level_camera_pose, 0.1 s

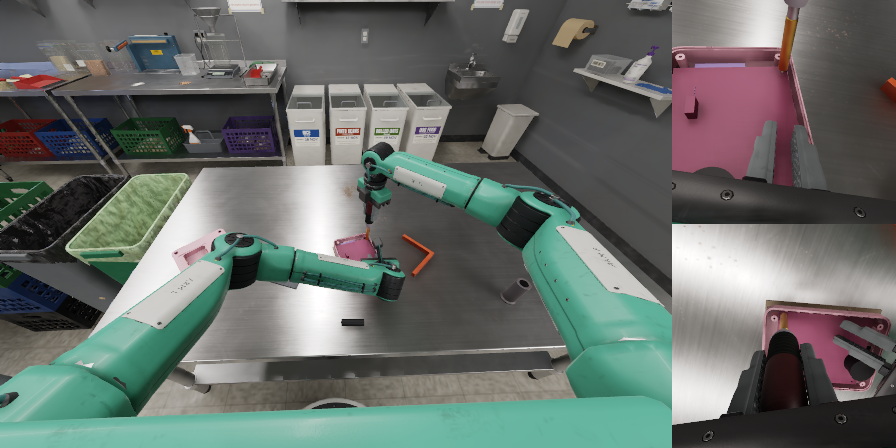R 116 533 567, 0 100 0, 53 0 -85, 30. L 129 652 473, -3 59 81, 100 0 3, 14. Base. Camera 707, 0 72 70, 100 0 0
R529633392500600500553500415030 L532663368497559581600500503014 B500500500

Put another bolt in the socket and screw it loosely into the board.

R529633392500600500553500415010
